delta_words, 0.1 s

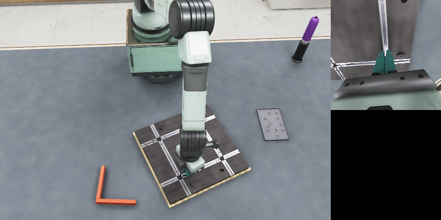R 79 1028 484, 0 100 0, 52 0 -85, 5. Camera 1071, 0 81 58, 100 0 0

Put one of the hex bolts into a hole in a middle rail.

R down 3 open 2
